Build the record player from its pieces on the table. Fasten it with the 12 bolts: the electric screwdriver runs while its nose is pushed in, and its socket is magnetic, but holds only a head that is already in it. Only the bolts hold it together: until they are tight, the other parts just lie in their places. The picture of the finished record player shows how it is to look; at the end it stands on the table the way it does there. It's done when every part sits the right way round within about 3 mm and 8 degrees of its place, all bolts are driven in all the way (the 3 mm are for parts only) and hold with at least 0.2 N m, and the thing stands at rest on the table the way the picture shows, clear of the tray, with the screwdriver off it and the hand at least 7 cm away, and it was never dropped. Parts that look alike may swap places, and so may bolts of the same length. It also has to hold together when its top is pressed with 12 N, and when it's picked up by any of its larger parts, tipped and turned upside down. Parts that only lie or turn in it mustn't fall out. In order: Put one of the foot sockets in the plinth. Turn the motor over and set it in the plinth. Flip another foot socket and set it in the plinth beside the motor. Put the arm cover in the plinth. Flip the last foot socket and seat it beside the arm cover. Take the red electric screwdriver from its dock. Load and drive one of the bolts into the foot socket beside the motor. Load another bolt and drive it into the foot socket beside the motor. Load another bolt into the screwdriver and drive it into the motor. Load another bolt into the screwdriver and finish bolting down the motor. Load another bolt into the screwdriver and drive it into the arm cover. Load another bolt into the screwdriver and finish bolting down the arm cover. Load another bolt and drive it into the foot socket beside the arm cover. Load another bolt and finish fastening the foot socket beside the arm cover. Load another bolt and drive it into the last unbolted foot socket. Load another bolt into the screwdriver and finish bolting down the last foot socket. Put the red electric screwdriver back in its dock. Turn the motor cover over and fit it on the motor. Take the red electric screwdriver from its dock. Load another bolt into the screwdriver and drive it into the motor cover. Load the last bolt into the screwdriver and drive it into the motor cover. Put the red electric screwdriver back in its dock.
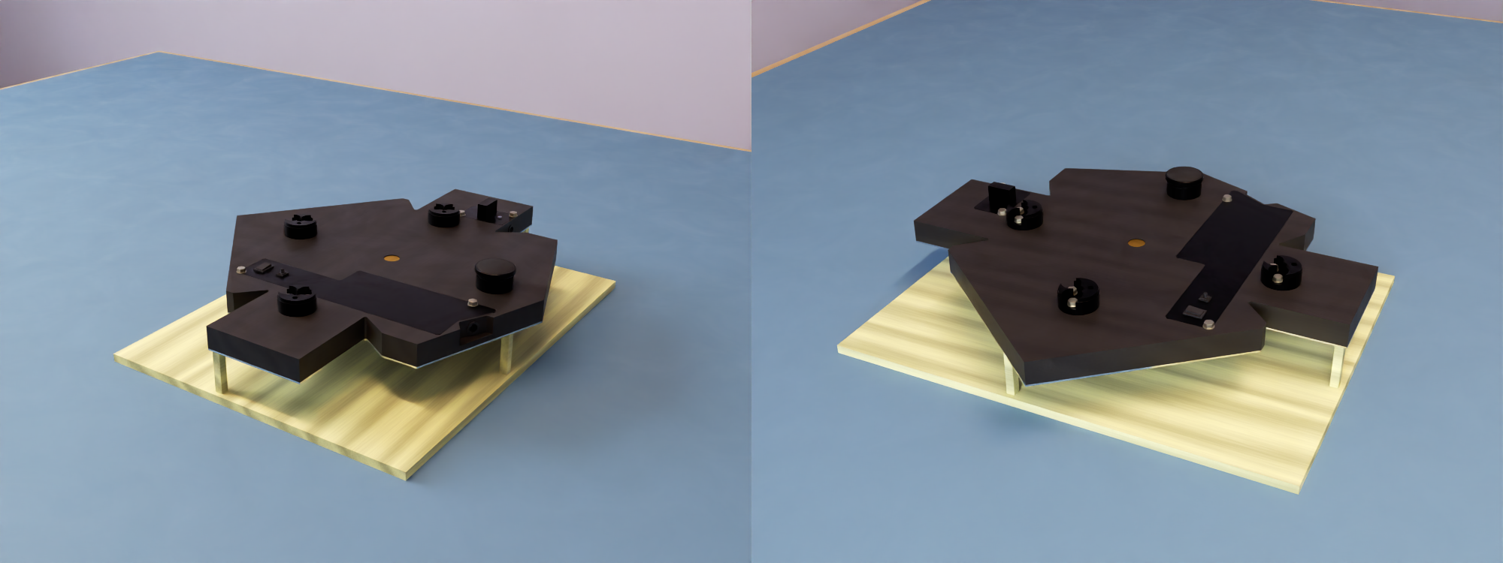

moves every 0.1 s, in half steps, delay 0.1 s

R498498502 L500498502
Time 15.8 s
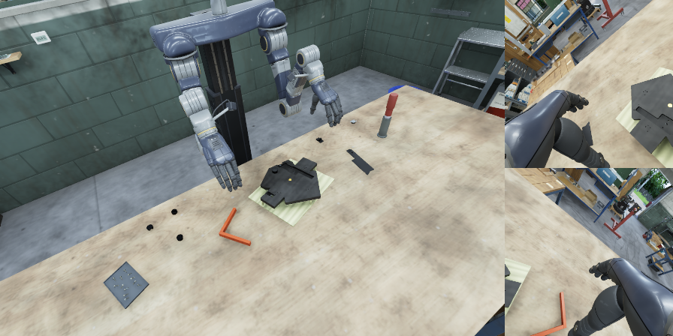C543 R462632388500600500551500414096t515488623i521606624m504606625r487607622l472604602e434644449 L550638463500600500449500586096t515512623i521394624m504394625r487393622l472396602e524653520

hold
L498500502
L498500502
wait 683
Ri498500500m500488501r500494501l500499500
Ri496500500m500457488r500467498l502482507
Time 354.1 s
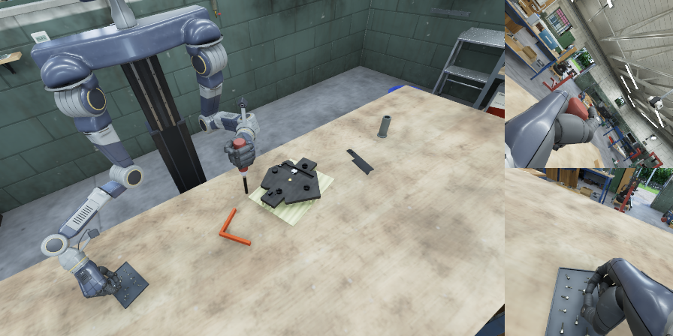C543 R359698334532593519553500415000t518538606i520551608m507545563r490543556l478542551e359646412 L460607375433487427426505567000t536437603i519466573m505466573r491471569l480472568e430642490

R529446530535508461500 L404510466504494524500r499488477l498490477
R539456533536510458500 L403506462504494524500
R550470539534508459500 L408506465503496522500e494498501
R560480548531506463500 L421506471503496520500t498490494
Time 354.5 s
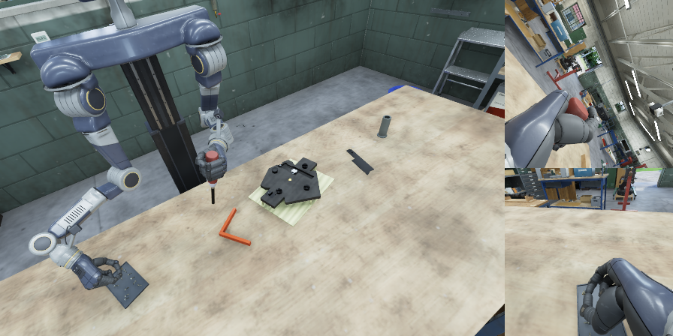C543 R367686341558572537548506412000t519538606i520551608m507545563r490543556l478542551e359646411 L439609367438476425425491565000t536436603i519466573m505466573r491471569l480472567e430641494

R569490555526506470500 L438508479504496516500
R576498560523506474500 L458506488503498510500
R578502563521506475500 L477504495501498506500i502492480
R580504565519506477500 L492502499
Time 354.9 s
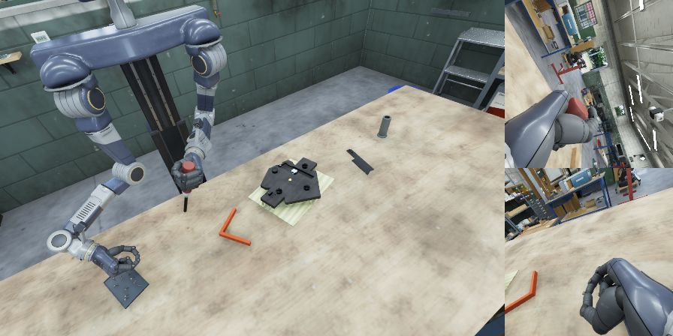C543 R383684353574549546546513412000t519538606i520551608m507545563r490543556l478542551e361647423 L427610362443471423425482563000t536437603i519466573m505467573r491471569l480472567e424640492

R581504567519506477500
R579502567519506477500
R570500562517506477500
R561500556515504480500
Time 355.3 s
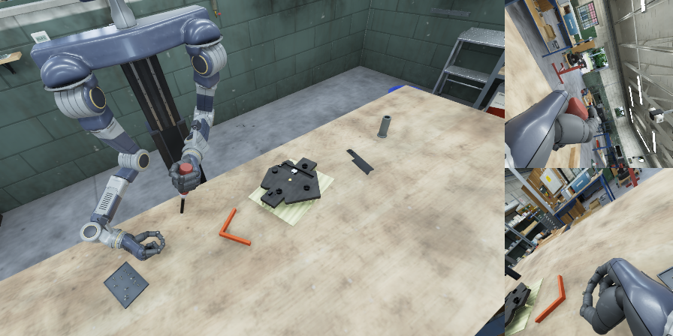C543 R401684367583528549546518413000t519538606i520551608m507545563r490543556l478542551e359644439 L427610361444470423424481563000t536437603i519466573m505467573r491471569l480472567e424640491

R547500544512504484500 Lm500490478
R532500528509502491500
R518500515505502495500 Ll499489478
R507500507
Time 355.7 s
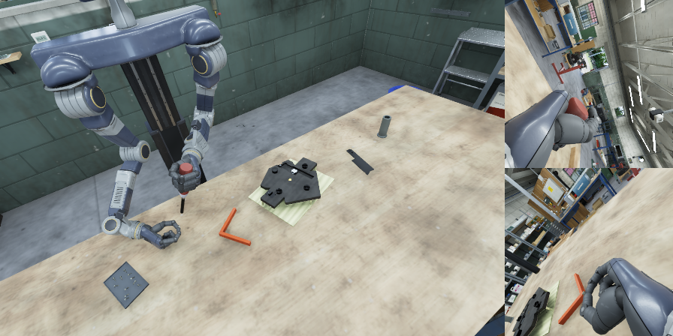C543 R410683375586515549546521414000t519538606i520551608m507545563r490543556l478542551e358643444 L427610362443470423424481563000t536437603i519466573m506467573r491471569l480472567e424640492

hold
Rt500505497
hold
hold
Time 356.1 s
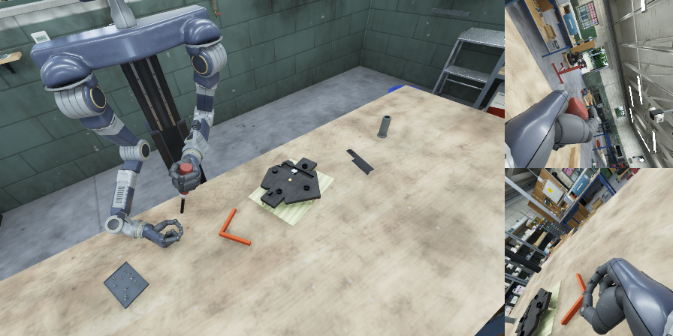C543 R410683375586515549545521413000t519538606i520551608m507545563r490543556l478542551e358643444 L427610362443470423424481563000t536437603i519466573m506467573r491471569l481472567e424640492

Ll498490478
hold
hold
hold
hold
hold
hold
hold
hold
Lr498488478
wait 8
Lr499487478
R500498502 Lm500490479
R504490501
R508480501
R512466502498502498500
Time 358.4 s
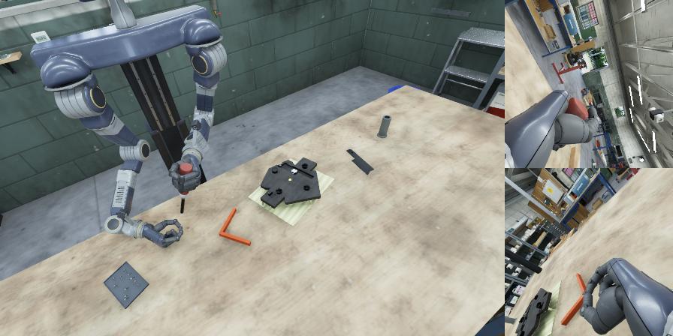C543 R411682375586515549545521413000t519538606i520551608m507545563r490543556l478542551e358642445 L427610361443470423424481563000t536437603i520466573m506466573r491471569l480472567e424640492

R517454506
R521446503498504498500
R522442501498504498500
R516450502
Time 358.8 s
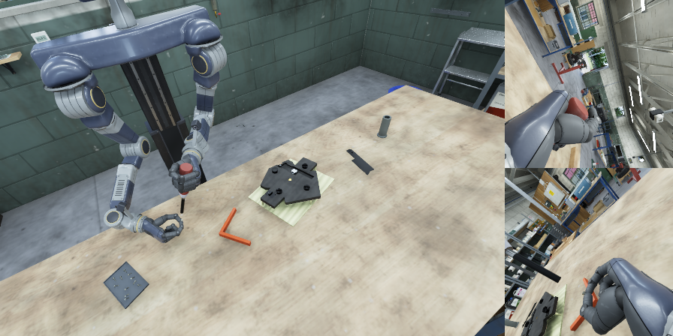C543 R415672375587515546543519412000t519538606i520551608m507545563r490543556l478542551e357640449 L427610362443470423424481563000t536437603i520466573m506466573r491471569l480472567e424640492

R512462502500502498500
R508476501
R504486501
hold
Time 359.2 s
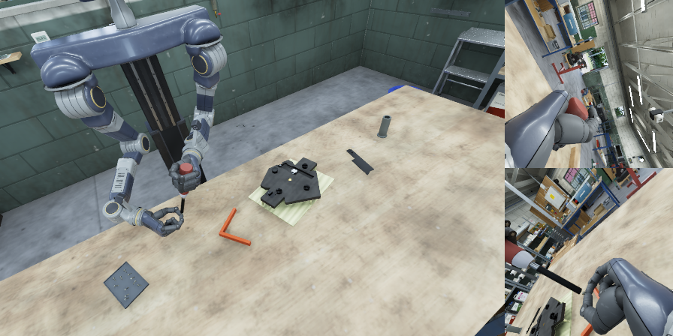C543 R418665375588514545542519411000t519538606i520551608m507545563r490543556l478542551e357640451 L427610362443470423424481563000t536437603i520466573m506466573r491471569l480472567e424640492

hold
Lr498487479
hold
Lm499490479
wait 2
Ri500497498 Ll499489479
hold
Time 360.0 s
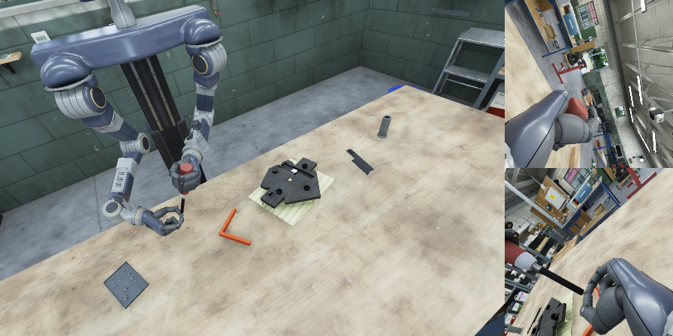C543 R418664375588514545543519411000t519538606i520551608m507545563r490543556l478542551e357640451 L427610362443470423424481563000t536437603i519466573m505466573r491471569l480472567e424640492

Lm500490479
hold
Ll498490479
hold
hold
Lr499487479
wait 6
Lt497489494
R498496502
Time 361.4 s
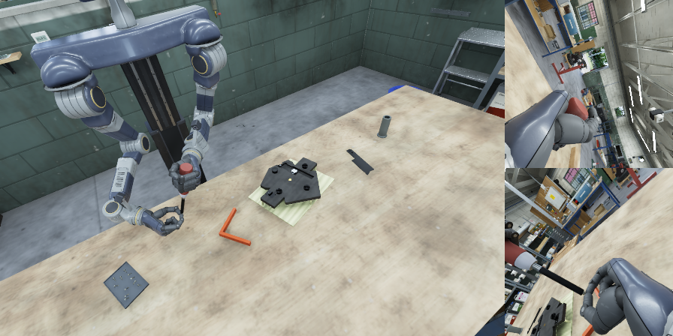C543 R418664375588514545543519411000t519538606i519551608m507545563r490543556l478542551e357640451 L427610362443470423424481563000t536437603i519466573m505466573r491471569l480472567e424640492

hold
hold
hold
hold
Lt498489492
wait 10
Lt498490494i502492481
R500496502
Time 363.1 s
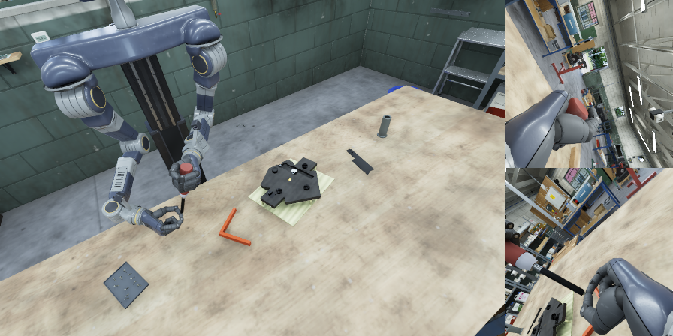C543 R418664375588514545543519411000t519538606i519551608m507545563r490543556l478542551e357640451 L427610362443470423424481563000t536436603i520466573m505466573r491471569l480472567e424640492

R503494504i501497499
Lr498487479
hold
hold
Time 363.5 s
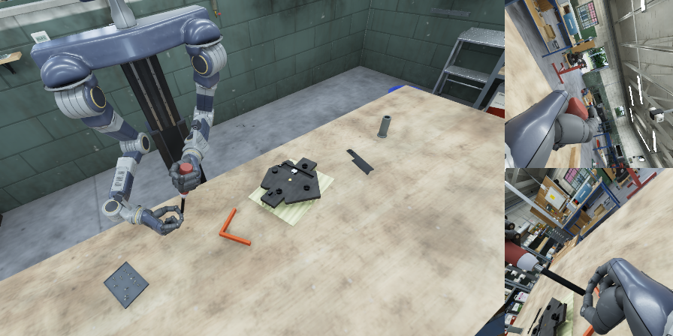C543 R418663375588514545543519411000t518538606i520551608m507545563r490543556l478542551e357640451 L427610362443471423424481563000t536437603i520466573m505466573r491471569l480472567e423640492

hold
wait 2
Lm500490480
hold
hold
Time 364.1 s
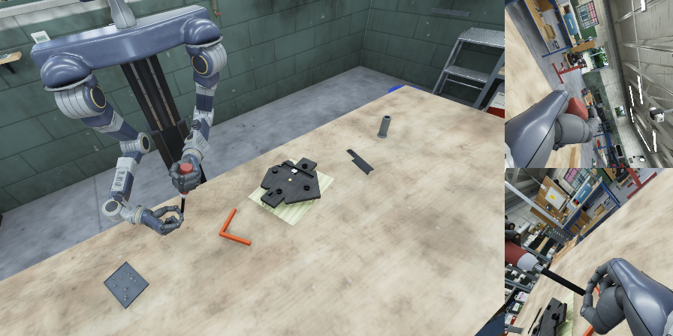C543 R418663375588514545543519411000t518538606i520551608m507545563r490543556l478542551e357640451 L427610362443471423424481563000t536437603i520466573m506466573r491471569l480472567e423640492

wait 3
R498500502
R498502500
R498504500
R496508503
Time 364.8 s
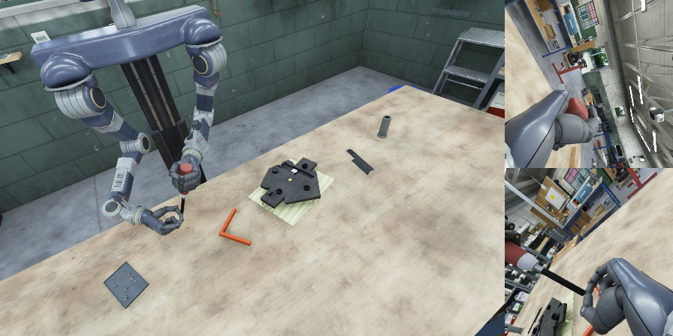C543 R418664375588514545543519411000t519538606i520551608m507545563r490543556l478542551e357640451 L427610362443470423424481563000t536437603i520466573m506466573r491471569l480472567e424640492

Rt500505496
R498504502 Ll499489479
Li501492481
hold
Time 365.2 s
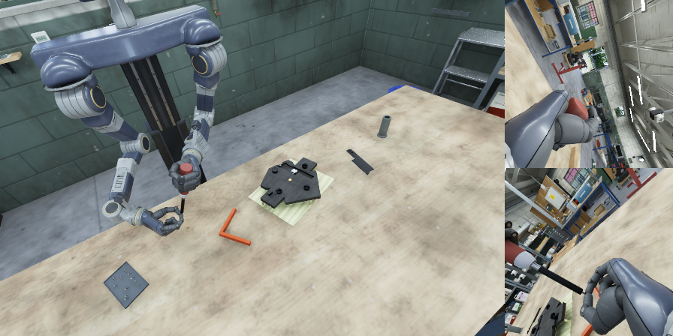C543 R417665375588514545543519411000t518540604i520550608m507545563r490543556l478542551e357640451 L427610362443470423424482563000t536437603i520466573m506466573r491471569l481472567e424640492

Rt500503500i500495497
Rt500502500i500496497m500500501r500500501l500499501 Lm500490479l498489479
Rt500503500i501495497
Rt500504499i501495497
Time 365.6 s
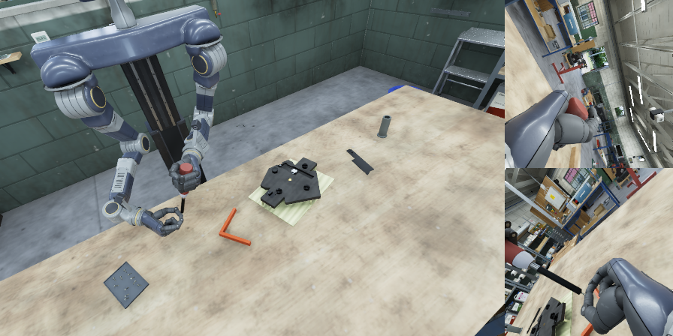C543 R417665375588514545543519411000t518540605i520550608m507545563r490542556l478541551e357640451 L427610362443471423424481563000t536436603i519466573m506466573r491471569l480472567e423640492

hold
Rt500503499i500496497
hold
Rt500504498i501495496
Ri501496497 Ll498490479
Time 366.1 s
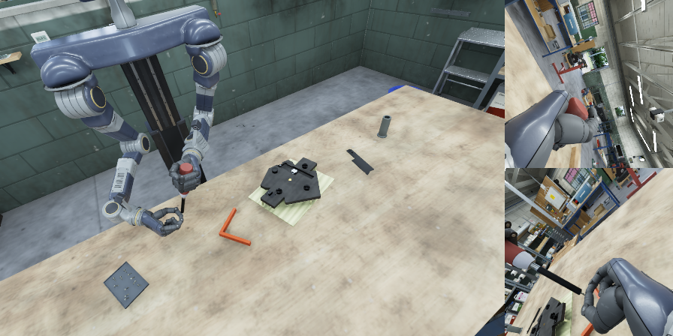C543 R417665375588514545543519411000t518540605i519550608m507545563r490542557l478541552e357640451 L427610362443471423424481563000t536436603i519466573m506466573r491471569l480472567e423640492

Ri501495496r500501499l501501500
Ri501495497m500500499 Lr499487479
hold
Li502492481
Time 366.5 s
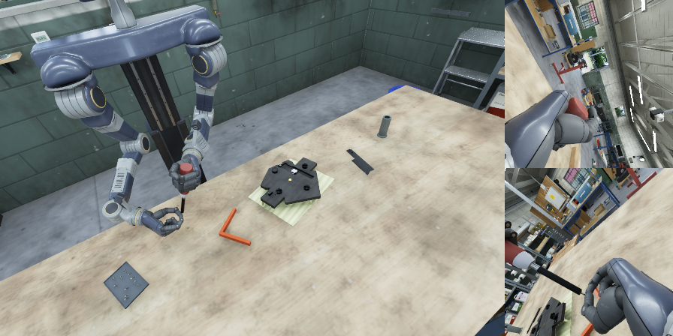C543 R417665375588514545543519411000t517540605i519550608m507545563r490543556l479542551e357640451 L427610362443471423424481563000t536436603i519466573m506466573r491471569l480472567e423640492

hold
hold
hold
hold
Rl500500499
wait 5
Rl500500501
R500500502t500501499i500499498m500499503r500498502l500500502 L501498504l498489479
R498502502t500497501i499505500m500499504r500498504l501497504 L503496504
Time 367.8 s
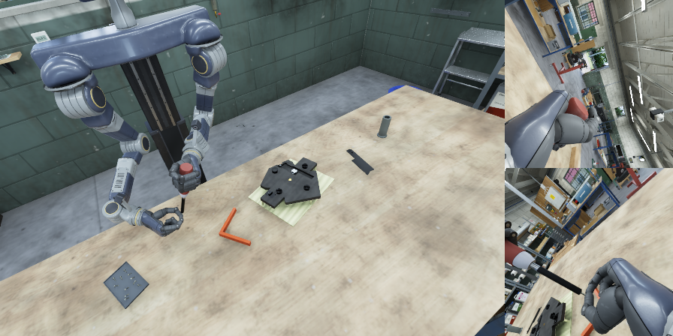C543 R417665375588514545543519411000t517540605i519550608m507545563r490543556l478542551e357640451 L427610362443471423424481563000t536437603i520466573m506466573r491471569l480472567e423640492

R498502502t500495501i499509500m500500507r500498509l501498505 L503494504
R496504503m500499505r500499508 L501492504m499490479
R492506501m500500503l500499503 L501490504r498487480
R486506498498500500500m499500502l500500502 L507488505
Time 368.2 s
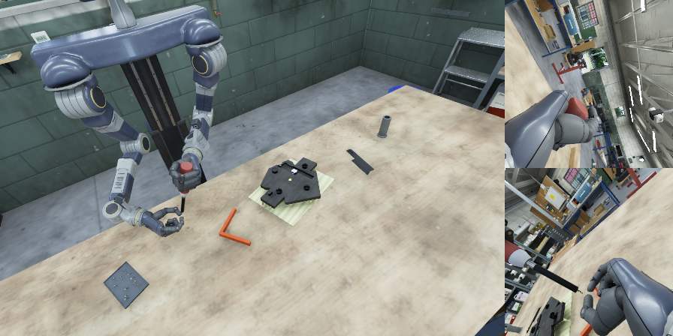C543 R416666375588514545543519412001t517536606i518559608m507544570r490541565l479540556e357640451 L427609362443470423424481563000t536437603i520466573m505466573r491471569l480472567e422639491

R478504491498498500500m499500502 L514488510
R478502491496496503500l500500502 L525492517502496498500
R494502499489492506500m500500502 L538496527501494496500m500490479
R518502512483486509500m500500502 L554502539503492493500
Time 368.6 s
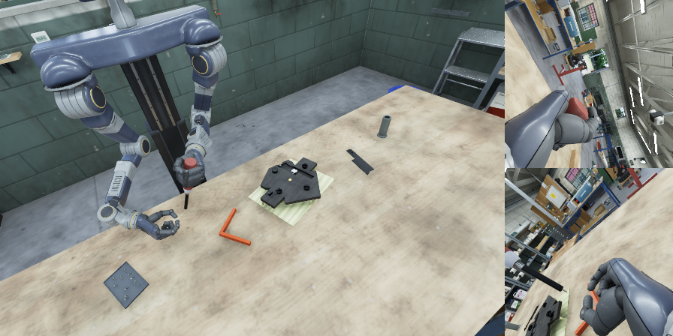C543 R413667374586518547545516412001t517535606i518559608m506544571r490541566l479539559e358641448 L433607365445471421423482561000t536437603i520466573m505466573r491471569l480472567e421638493

R550502527477482511500m500500502l500500501 L568508551503488492500
R574502538471480512500m500500502 L576514560503486492500
R585502544470478515500 L578514563501488492500e543488560
R587502544470476515500 L580514561501486492500
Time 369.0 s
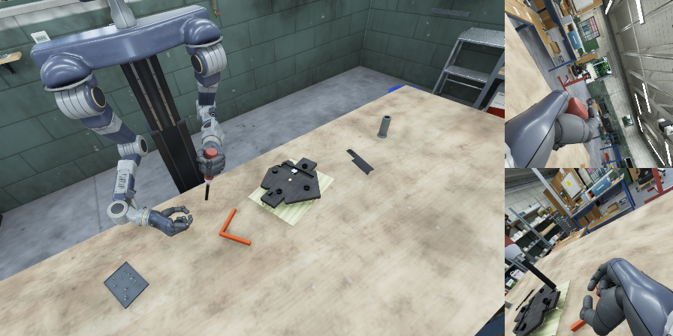C543 R427669381576536555557504418001t517535606i518559608m506543574r490541566l478539559e354641448 L449610377451476416417486553000t536437603i520466573m505466573r491471569l480472567e428636505

R587500544470476515500 L579518559503486492500
R585502544468478515500 L582522561502486490500r499487479
R585504544468478515500 L582524563502486490500
R590506545470478515500 L580524563503486492500
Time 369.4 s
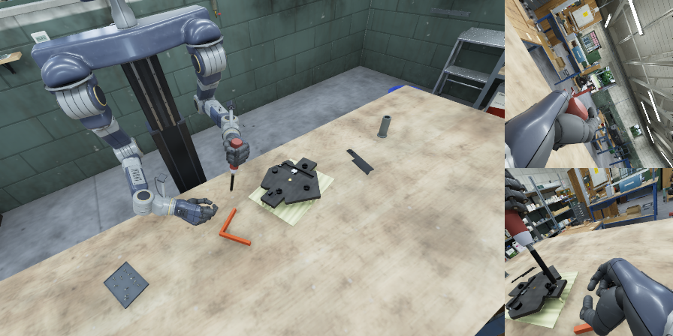C543 R446670391560557556572493431001t517535606i518559608m506543574r490541566l478539559e350643441 L468615390458481411411491544000t536436603i520466573m505466573r491471569l480472567e422631510

R594506549470478515500 L577520559501486492500
R594504551470476515500 L577518557501486492500t497490494
R592504549468476515500 L577516555503486492500
R588504548468478513500 L579514555503486492500
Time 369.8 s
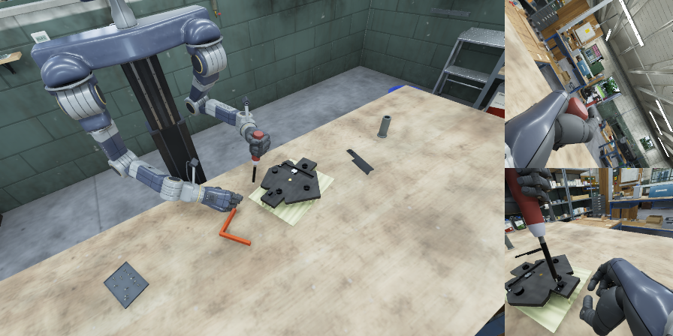C543 R466673401542575551584488448001t517535606i518559608m506543574r490541566l478539559e353646424 L486620402467484407406496534000t536437603i519466573m505467573r491471569l480472567e416631506

R586502546470478513500 L575514558503486492500
R586502546470478515500 L572514560503486492500e511516476
R586504548470478515500 L571516558503486492500
R586506550470478515500 L573516556503486492500
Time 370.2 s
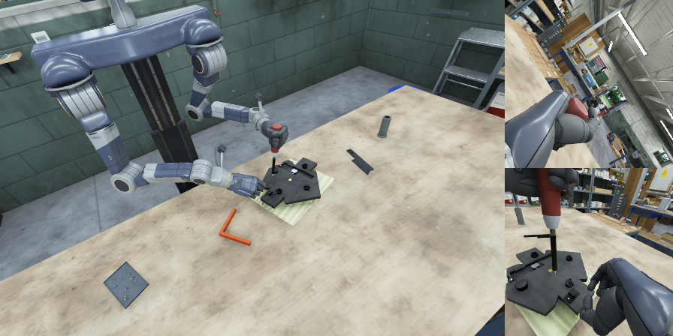C543 R485674411525589537594487467001t517535606i518559608m506543574r490541566l478539559e370644403 L503624415476488404403502524000t536437603i519466573m505467573r491471569l480472567e418635500

R588508550470478515500 L576514560503486492500
R592508549468478515500e630438463 L574512562503488492500
R592506547468478515500 L572512562503488492500
R587502544471478512500 L569516559503486492500
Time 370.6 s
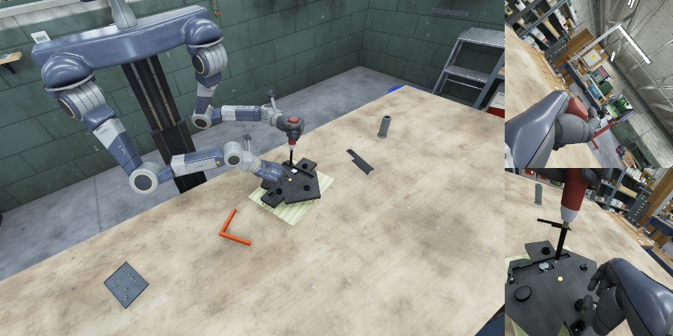C543 R505677422509598518599493487001t517535606i518559608m506543574r490541566l478539559e398631395 L520627428485490402401508514000t536436603i519466573m505467573r491471569l480472567e425641490

R575500540475480512500 L558520548503488492500t498490494
R557500532477484509500 L541524534501492494500
R540498522485490506500 L525528521501494496500r498487479
R522498515492494503500 L512526510
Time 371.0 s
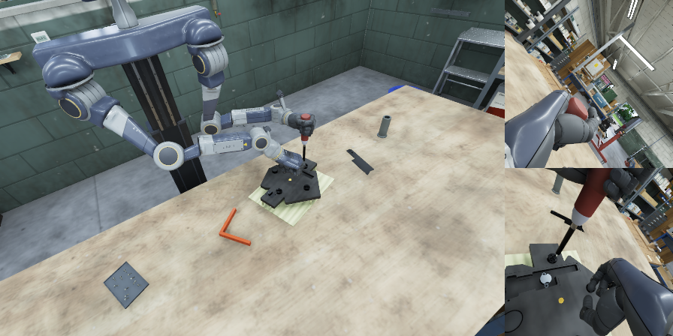C543 R518677429500600502600500501001t517535606i518559608m506543574r490541566l478539559e417617404 L531633436491491401401512508000t536436603i519466573m505467573r491471569l480472567e433644483

R507498507496498501500 L503520504
L498512502
L496504501
hold
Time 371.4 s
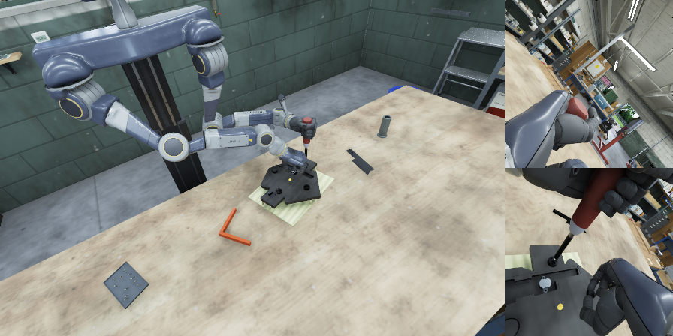C543 R519677429500600500600500502001t517535606i518559608m506543574r490541566l478539559e419615406 L532637437491491401401512507000t536436603i519466573m505467573r491471569l480472567e434645482

hold
Lm500490480
Ll499489479
hold
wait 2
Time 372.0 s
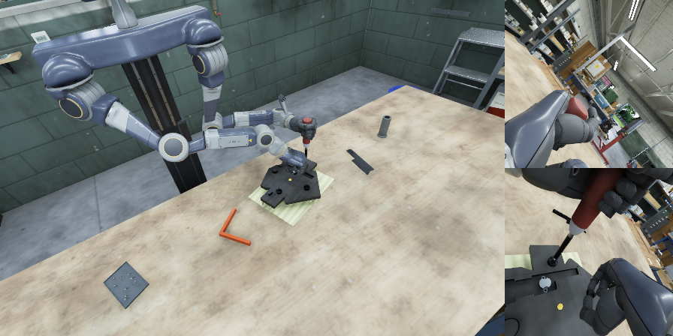C543 R519677429500600500600500502001t517535606i518559608m506543574r490541566l478539559e419615406 L532637437492491401401512507000t536436603i519466573m505467573r491471569l481472567e434645482

Lt498490493l498489479
hold
hold
Lt498490494
hold
Ll498489480
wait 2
